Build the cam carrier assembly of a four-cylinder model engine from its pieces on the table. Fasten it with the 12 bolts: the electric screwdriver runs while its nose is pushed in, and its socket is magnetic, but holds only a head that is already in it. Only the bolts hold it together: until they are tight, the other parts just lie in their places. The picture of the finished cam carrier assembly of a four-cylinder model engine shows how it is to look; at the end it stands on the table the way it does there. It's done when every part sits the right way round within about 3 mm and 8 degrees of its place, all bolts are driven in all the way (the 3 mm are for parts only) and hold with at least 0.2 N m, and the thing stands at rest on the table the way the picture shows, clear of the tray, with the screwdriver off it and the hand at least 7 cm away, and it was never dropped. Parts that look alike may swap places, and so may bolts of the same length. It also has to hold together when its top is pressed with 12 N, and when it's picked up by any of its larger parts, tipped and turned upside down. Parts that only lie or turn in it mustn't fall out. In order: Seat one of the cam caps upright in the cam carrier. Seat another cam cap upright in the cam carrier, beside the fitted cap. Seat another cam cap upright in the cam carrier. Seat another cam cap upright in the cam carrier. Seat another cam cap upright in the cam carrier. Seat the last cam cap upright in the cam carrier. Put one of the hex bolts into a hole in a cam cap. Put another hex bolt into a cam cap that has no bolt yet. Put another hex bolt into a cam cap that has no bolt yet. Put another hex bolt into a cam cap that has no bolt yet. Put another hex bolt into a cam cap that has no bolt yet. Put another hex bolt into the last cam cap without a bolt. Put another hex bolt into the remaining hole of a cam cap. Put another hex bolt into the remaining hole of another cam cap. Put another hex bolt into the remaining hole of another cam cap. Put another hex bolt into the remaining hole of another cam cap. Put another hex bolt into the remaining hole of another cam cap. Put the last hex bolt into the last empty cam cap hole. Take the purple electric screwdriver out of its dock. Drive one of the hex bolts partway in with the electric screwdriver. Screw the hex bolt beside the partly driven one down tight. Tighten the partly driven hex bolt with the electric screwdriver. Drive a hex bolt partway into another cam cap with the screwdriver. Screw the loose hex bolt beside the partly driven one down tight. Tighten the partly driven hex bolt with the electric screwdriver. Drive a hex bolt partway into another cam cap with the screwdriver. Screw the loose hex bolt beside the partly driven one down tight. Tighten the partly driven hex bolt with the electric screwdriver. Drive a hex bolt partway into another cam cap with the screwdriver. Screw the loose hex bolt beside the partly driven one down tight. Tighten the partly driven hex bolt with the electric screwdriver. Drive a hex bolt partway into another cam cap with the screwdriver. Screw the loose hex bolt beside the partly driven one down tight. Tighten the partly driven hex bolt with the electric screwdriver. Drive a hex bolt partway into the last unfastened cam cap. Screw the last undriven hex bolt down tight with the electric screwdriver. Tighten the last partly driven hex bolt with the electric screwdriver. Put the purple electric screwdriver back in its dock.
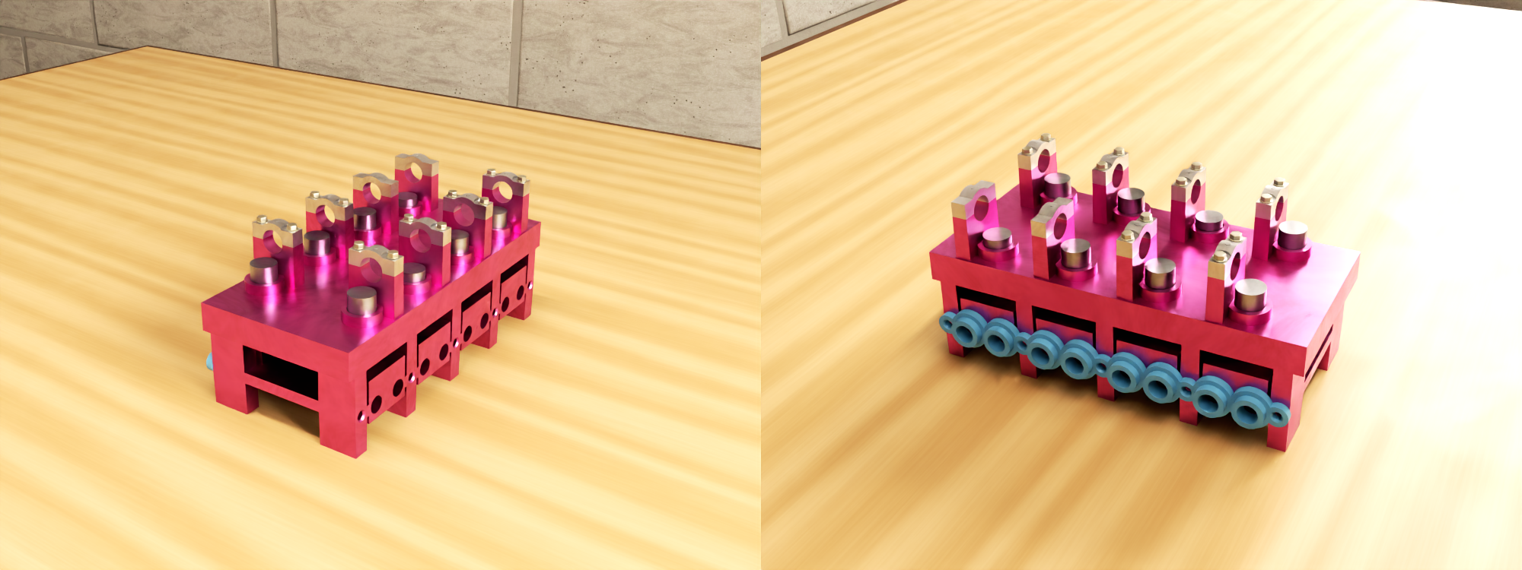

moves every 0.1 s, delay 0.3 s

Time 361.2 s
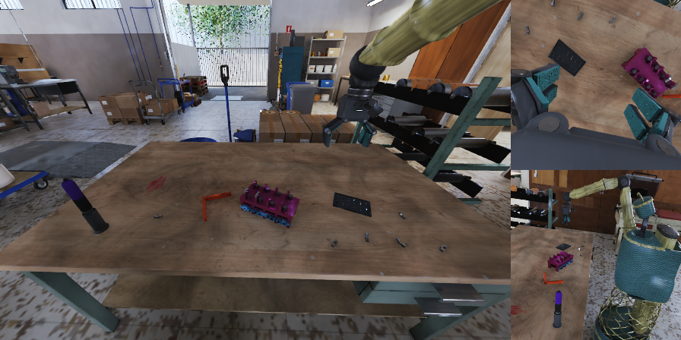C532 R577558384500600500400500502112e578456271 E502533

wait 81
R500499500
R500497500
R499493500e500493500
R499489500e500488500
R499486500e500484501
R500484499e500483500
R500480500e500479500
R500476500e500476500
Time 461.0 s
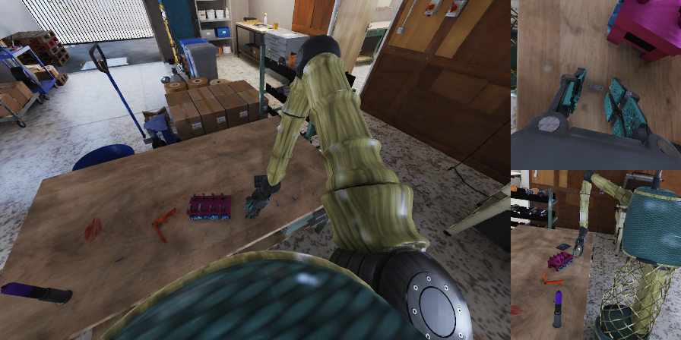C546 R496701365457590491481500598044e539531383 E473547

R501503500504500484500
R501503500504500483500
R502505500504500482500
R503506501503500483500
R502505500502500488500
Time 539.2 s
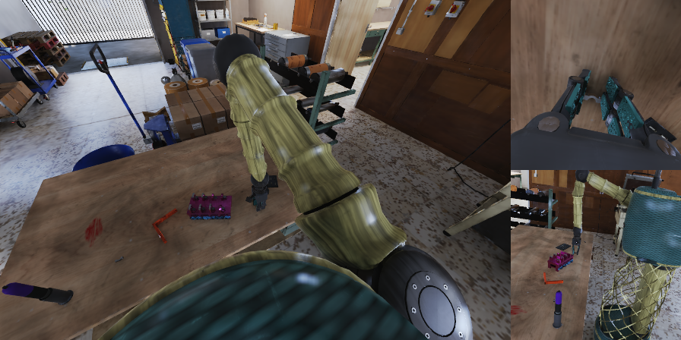C546 R509706379499600500457500590030e495530370 E473547

R505492503494500524500e563500523
R507492503491500529500e563509522
R507493503488500533500e571520524
R509495502485500535500
R511496504483499535500e566544521
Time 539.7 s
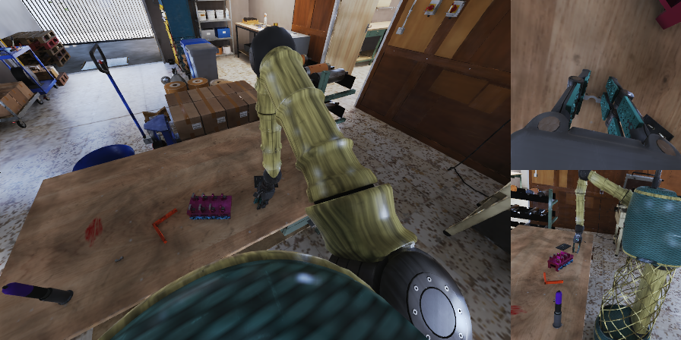C546 R511702380461591489458493591030e520529379 E473547

R512498505482498532500
R509499504483497527500
R506499503485497521500
R504499502490497515500
R503500501494498509500
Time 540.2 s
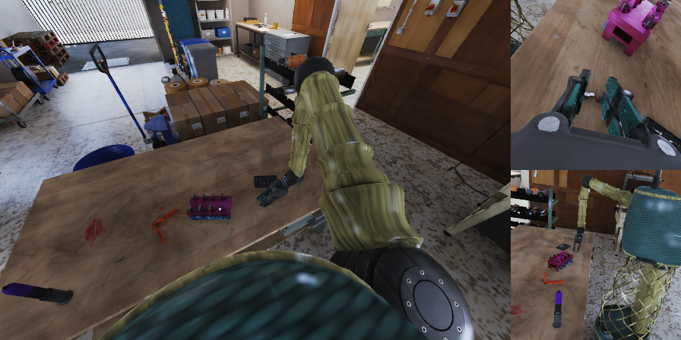C547 R515701381423554467459497591030e551550388 E473547

R501500501497499505500
Re498505501
hold
hold
hold
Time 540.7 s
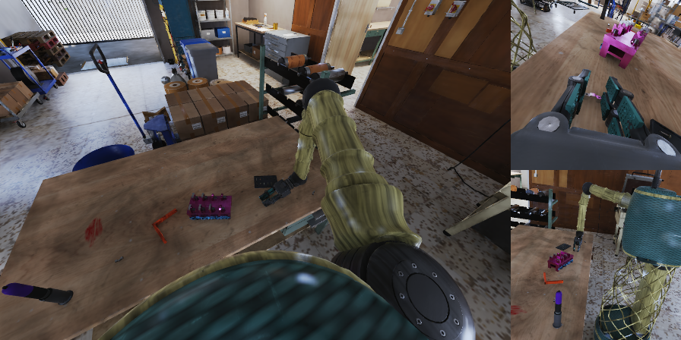C546 R516701382416537459456500590030e556561390 E473547

hold
hold
R499501499
R499504499
R500504499
R500502500
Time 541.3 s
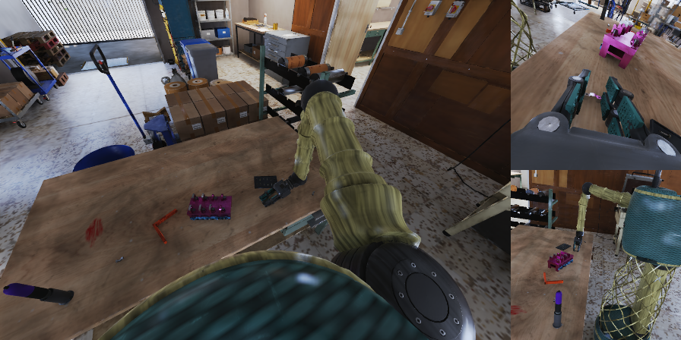C546 R516702382417537459456500590030e556562390 E473547

R500501500
R500501499
R500501499
R499501500
R499502500
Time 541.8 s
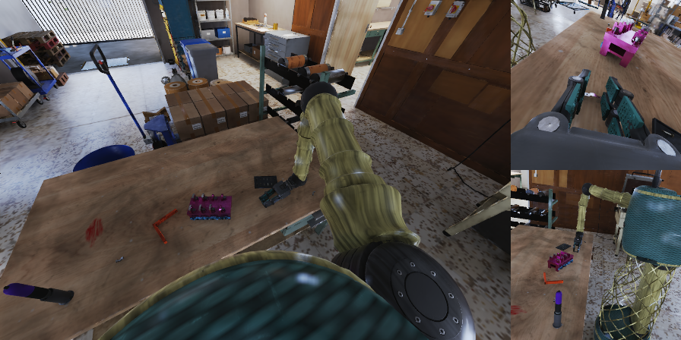C546 R517704382417537459456500590030e556563390 E473547

hold
R499501499
hold
R500501500
R500500500
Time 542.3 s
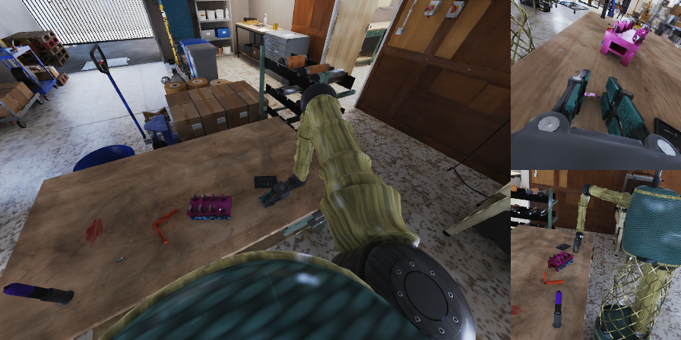C546 R516705382417537459456500590030e556564390 E473547

hold
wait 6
R500500500500500500514
hold
R500499499500500499500
R499499499
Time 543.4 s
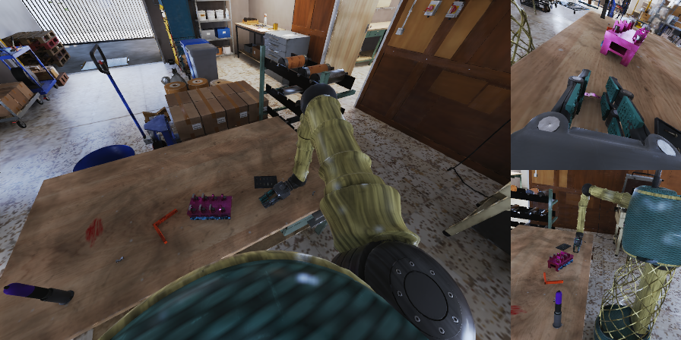C546 R516705382416537459456500590039e556564391 E473547

R499499499500500500500
hold
R500500500
hold
hold
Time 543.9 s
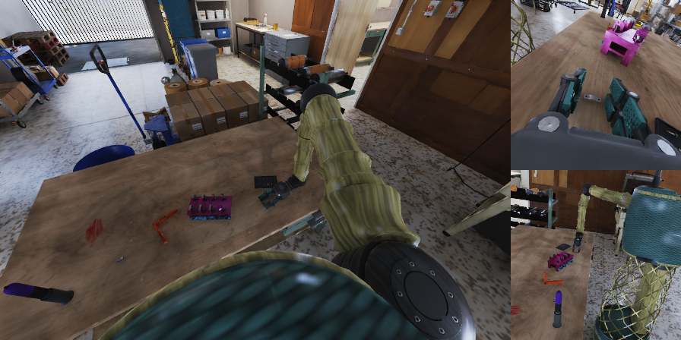C546 R516705382417537459456500590044e556564390 E473547

hold
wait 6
R500499500500500499500
R500499500501500496500
R500499500504500492500
R499497499507500486500
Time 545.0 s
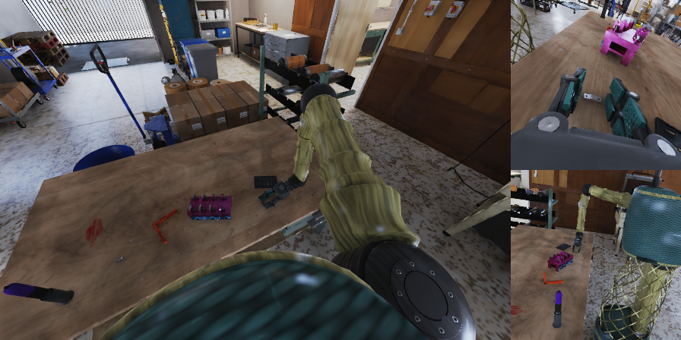C546 R516705382417538459456500590044e555564390 E473547

R500496499509500481500
R499496500512499475500e455453490
R500497500515499470500
R500499501517499467500e435452480
R502501500517500466500
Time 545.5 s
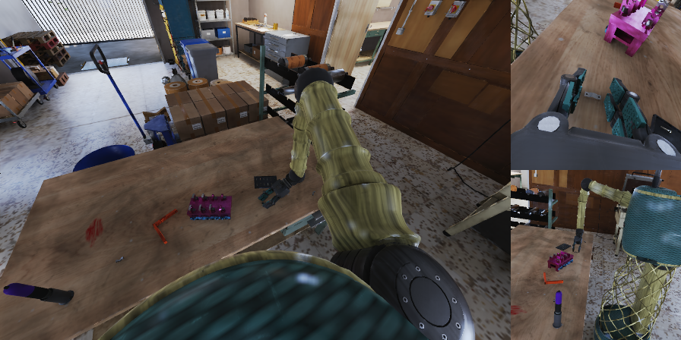C546 R516704382431564466456501590044e543548388 E473547

R504503501516500467500e435472476
R505504501514500470500
R503505501512500475500e450493481
R502505501509500481500
R501505500505499488500
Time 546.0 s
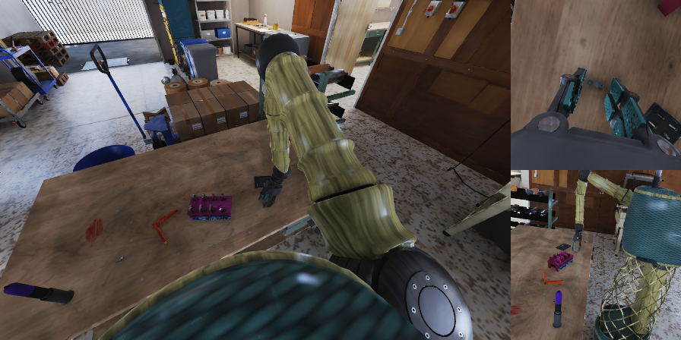C546 R518705383480597490456500590044e513530378 E473547

R500504500503499493500
R501503500
R501502500501500499489
hold
hold
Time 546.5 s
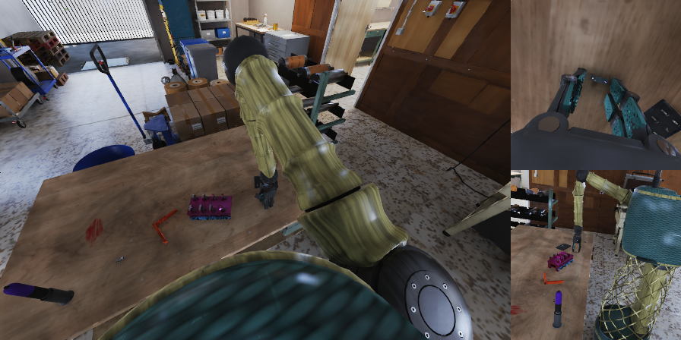C546 R519707383500600500456500590044e496532371 E473547

R499500499
R499500499500500500494
hold
R500500500
hold
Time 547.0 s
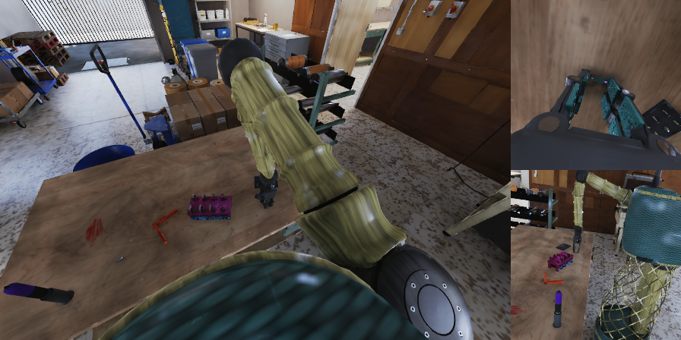C546 R519707383500600500456500590030e494532371 E473547

hold
hold
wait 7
Re510498504
Re518496507
Re520496508
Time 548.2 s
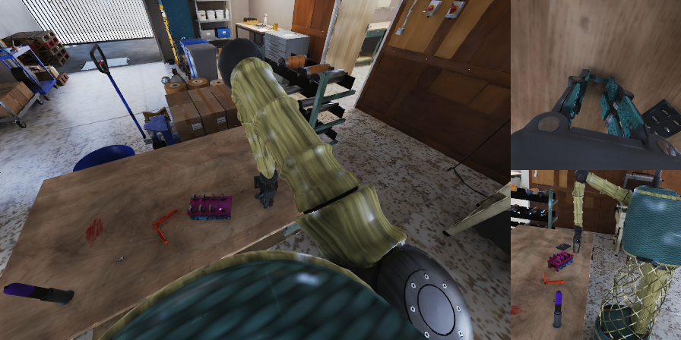C546 R519707383500600500456500590030e495532371 E473547

hold
R499499500e517496506
R499497499
R499493499500501500500
R495487499
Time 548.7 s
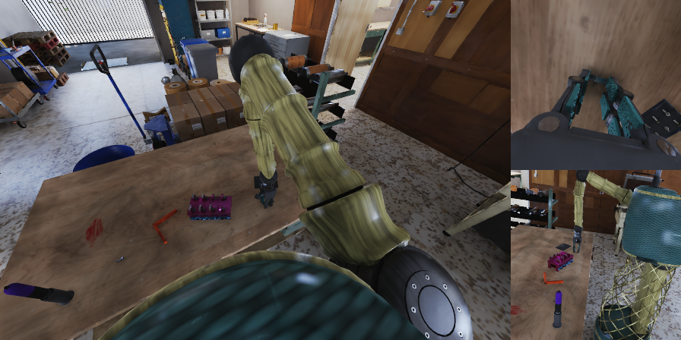C546 R519707383500600500456500590030e503531374 E473547

R488481499500502500500
R481475499499504500500
R474470499499506500500
R469467501500507500500
R463465500500507500500
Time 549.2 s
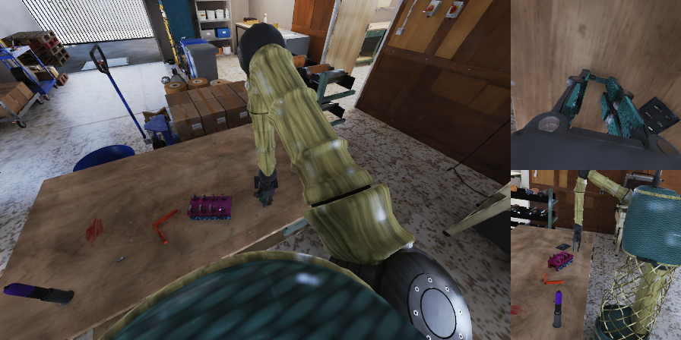C546 R516701383500600500458500591030e514522374 E473547

R459463498500507500500e524477492
R459463497500508500500
R460465497499508501500e507481490
R460471498499508501500
R457479498500508500500
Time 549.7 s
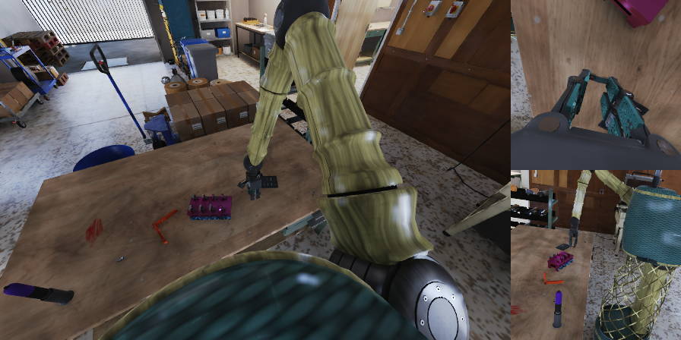C546 R495680383501600500472500596030e529508371 E473547

R454488498500508500500
R451498498500508500500
R452507498500508501500
R454513498500507501500e463516498
R458515498500506501500
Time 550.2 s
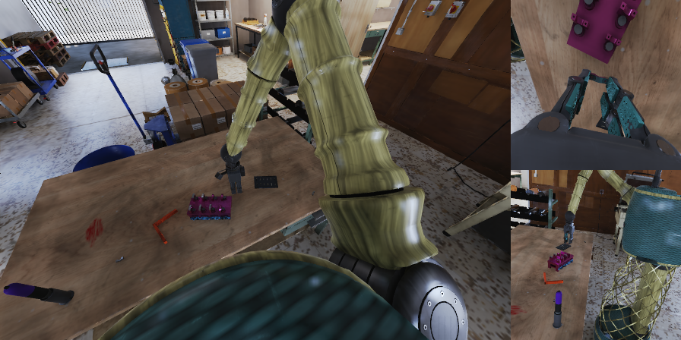C546 R471671382501600500487500599030e521505368 E473547

R467514498500505500500
R477511499500504501500
R488507500
R494504500501501501500
hold
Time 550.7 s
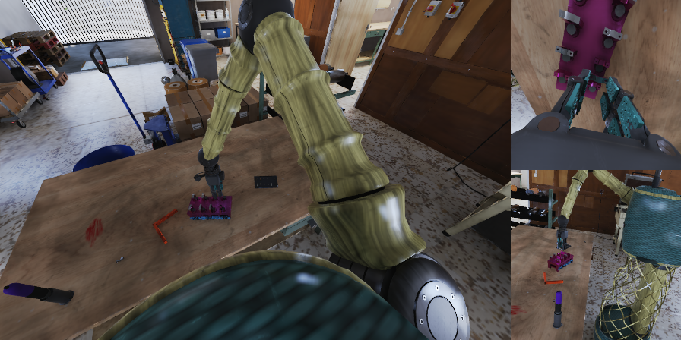C546 R452677381501600499497501600030e506514368 E473547

hold
hold
hold
hold
hold
